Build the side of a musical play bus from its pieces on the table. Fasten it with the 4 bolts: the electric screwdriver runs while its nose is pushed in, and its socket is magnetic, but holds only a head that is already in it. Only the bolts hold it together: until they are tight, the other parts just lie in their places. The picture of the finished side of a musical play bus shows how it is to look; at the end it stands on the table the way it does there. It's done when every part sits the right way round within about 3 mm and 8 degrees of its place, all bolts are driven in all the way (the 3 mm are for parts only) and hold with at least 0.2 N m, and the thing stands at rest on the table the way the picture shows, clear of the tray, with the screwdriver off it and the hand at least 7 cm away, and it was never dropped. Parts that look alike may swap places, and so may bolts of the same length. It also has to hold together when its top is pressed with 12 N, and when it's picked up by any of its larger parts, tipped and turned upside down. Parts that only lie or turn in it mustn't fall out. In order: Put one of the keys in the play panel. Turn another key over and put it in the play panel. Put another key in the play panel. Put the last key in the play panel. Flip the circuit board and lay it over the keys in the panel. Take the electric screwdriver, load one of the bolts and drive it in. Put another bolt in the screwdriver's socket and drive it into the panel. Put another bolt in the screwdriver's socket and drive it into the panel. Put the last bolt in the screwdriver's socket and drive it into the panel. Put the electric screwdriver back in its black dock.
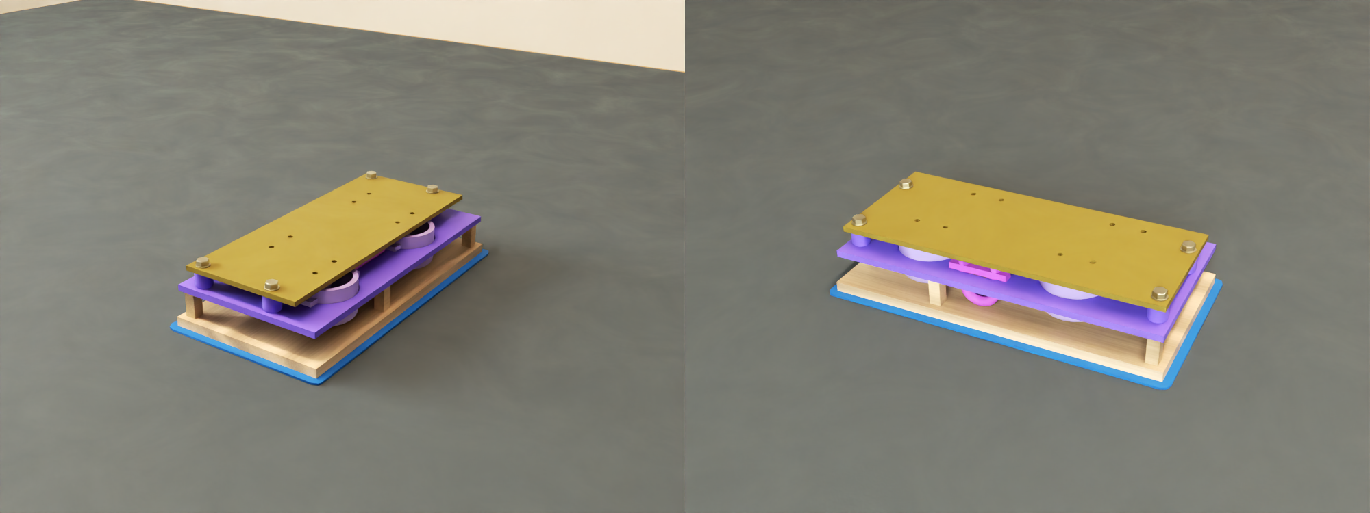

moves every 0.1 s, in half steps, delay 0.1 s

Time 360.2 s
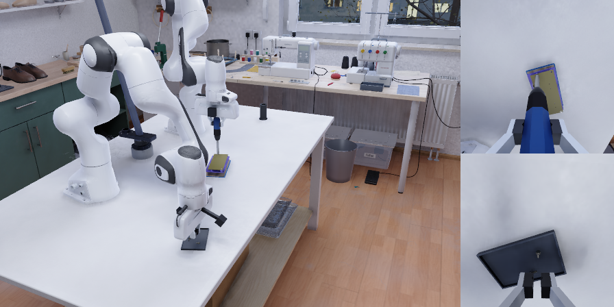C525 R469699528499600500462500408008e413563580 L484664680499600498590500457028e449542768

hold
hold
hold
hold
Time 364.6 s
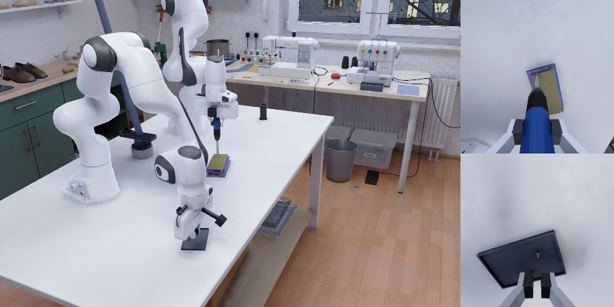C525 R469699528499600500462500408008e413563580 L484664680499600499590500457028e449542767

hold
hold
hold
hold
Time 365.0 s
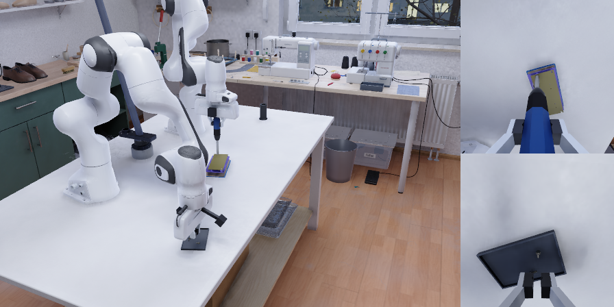C525 R469699528499600500462500408008e413563580 L484664680499600499590501457028e449542767

hold
hold
hold
hold
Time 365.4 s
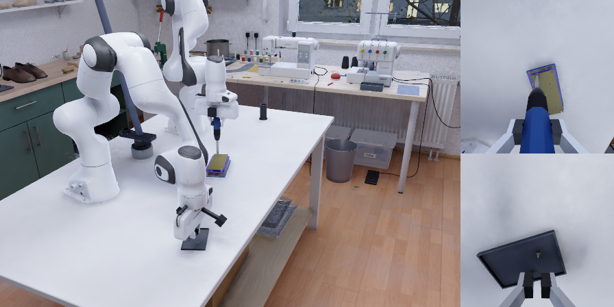C525 R469699528499600500462500408008e413563580 L484664680499600499590501457028e449542767

hold
hold
hold
hold
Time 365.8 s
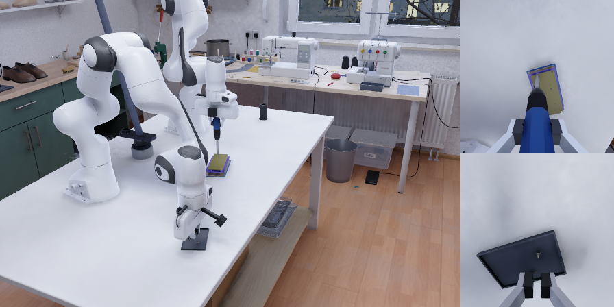C525 R469699528499600500462500408008e413563580 L484664680499600499590501457028e449542767

hold
hold
hold
hold
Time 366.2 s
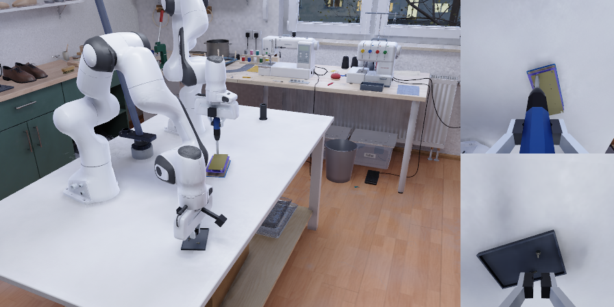C525 R469699528499600500462500408008e413563580 L484664680499600499590501457028e449542767

hold
hold
hold
hold
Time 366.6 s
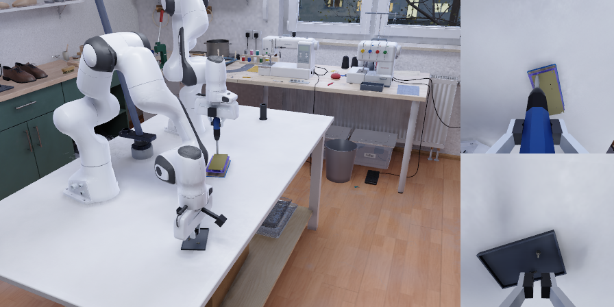C525 R469699528499600500462500408008e413563580 L484664681498600500590502457028e449542767

hold
hold
hold
hold
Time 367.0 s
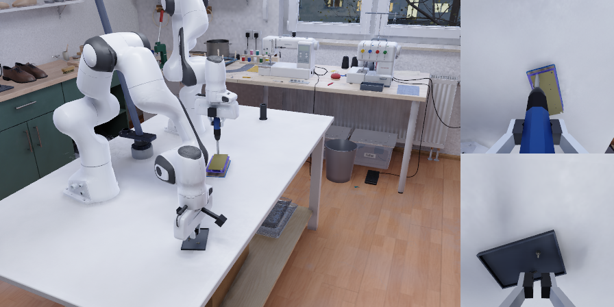C525 R469699528499600500462500408008e413563580 L484664680499600499591500457028e449542767

hold
hold
hold
hold
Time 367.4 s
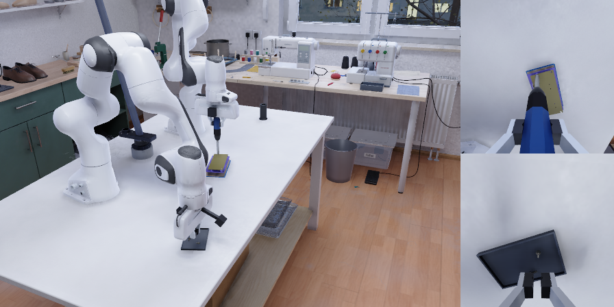C525 R469699528499600500462500408008e413563580 L484664680499600499591500457028e449542768

hold
hold
hold
hold
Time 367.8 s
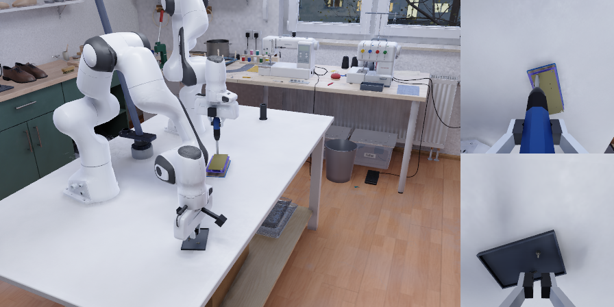C525 R469699528499600500462500408008e413563580 L484664680498600499590501457027e449542767

hold
hold
hold
hold
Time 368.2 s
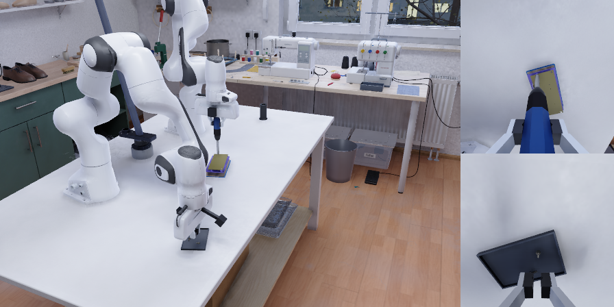C525 R469699528499600500462500408008e413563580 L484664680499600499591500457028e449542767

hold
hold
hold
hold
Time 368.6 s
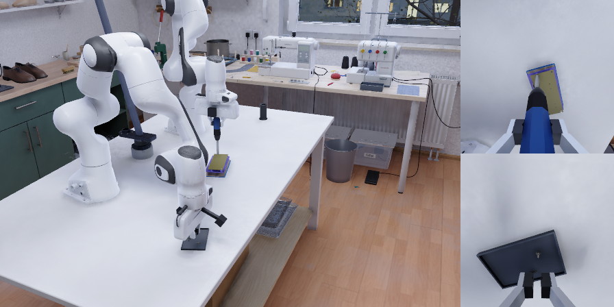C525 R469699528499600500462500408008e413563580 L484664680499600499590500457028e449542768

hold
hold
hold
hold
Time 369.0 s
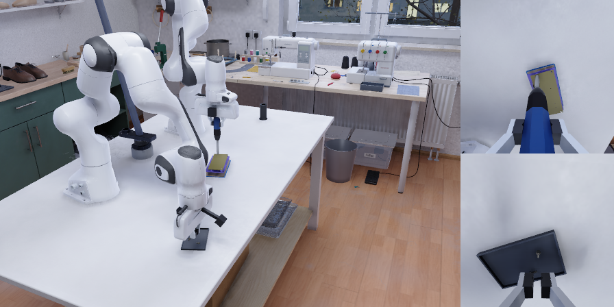C525 R469699528499600500462500408008e413563580 L484664680499600499590500457028e449542768

hold
hold
hold
hold
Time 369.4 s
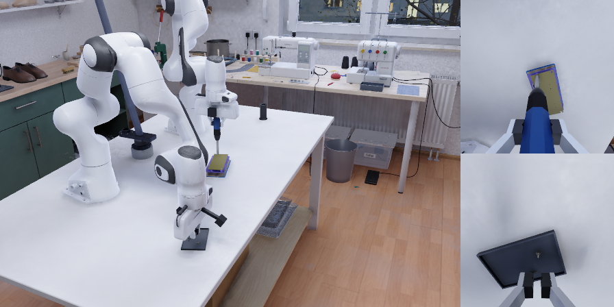C525 R469699528499600500462500408008e413563580 L484664680499600499590500457028e449542767

hold
hold
hold
hold
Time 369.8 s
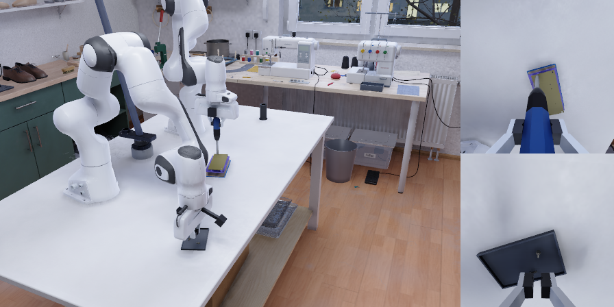C525 R469699528499600500462500408008e413563580 L484665681498600499590501457028e449542767

hold
hold
hold
hold
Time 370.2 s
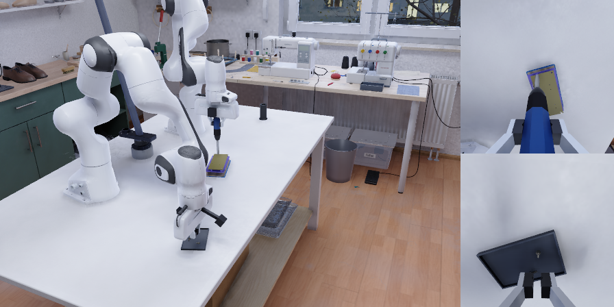C525 R469699528499600500462500408008e413563580 L484664680499600499591500457028e449542767

hold
hold
hold
hold
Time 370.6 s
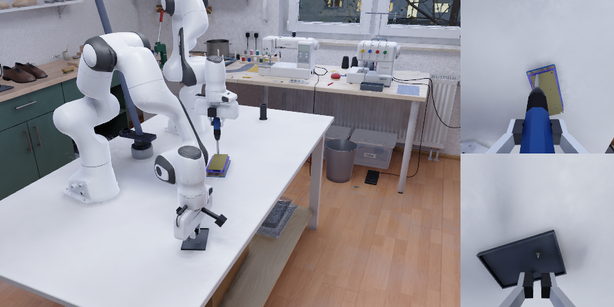C525 R469699528499600500462500408008e413563580 L484664680499600499591500457027e449542767

hold
hold
hold
hold
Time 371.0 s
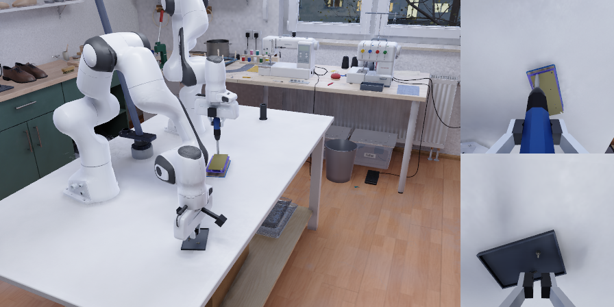C525 R469699528499600500462500408008e413563580 L484664680499600499591500457028e449542767

hold
hold
hold
hold
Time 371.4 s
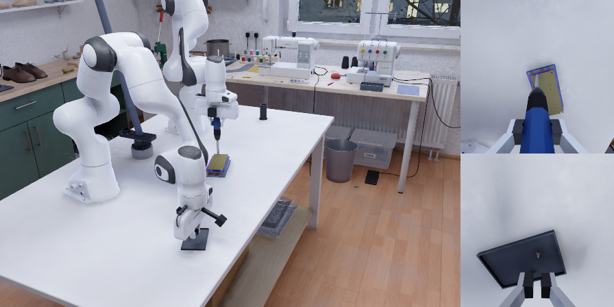C525 R469699528499600500462500408008e413563580 L484664680499600499591500457028e449542767

hold
hold
hold
L500502500
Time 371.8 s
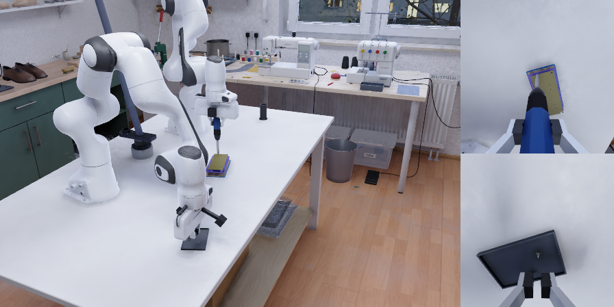C525 R469699528499600500462500408008e413563580 L484665680499600499591500457028e449542767

L500500500
L500498500
L497496499
L497494499
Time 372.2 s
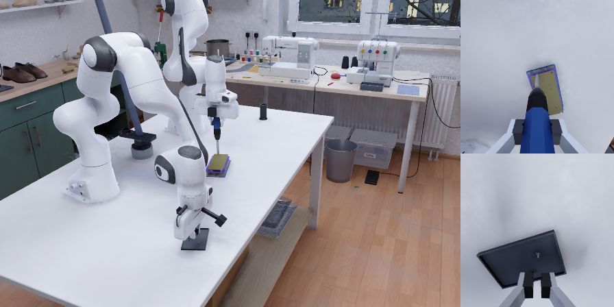C525 R469699528499600500462500408008e413563580 L484664681499600499591500457028e449542768

L499492498
hold
L500496500
hold
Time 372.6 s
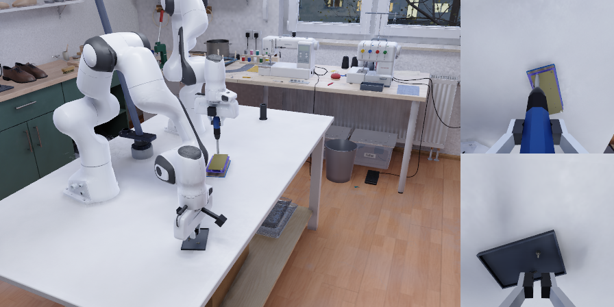C525 R469699528499600500462500408008e413563580 L484663681500600499590500457028e449542768

hold
hold
hold
hold
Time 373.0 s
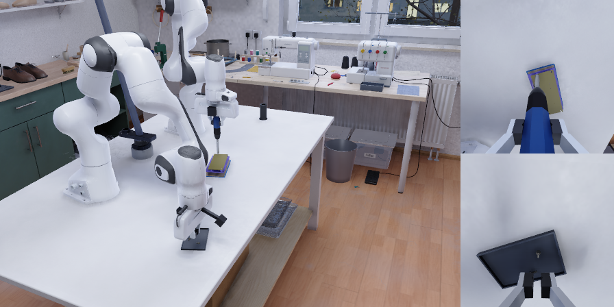C525 R469699528499600500462500408008e413563580 L484663681500600499590500457028e449542769

hold
hold
hold
hold
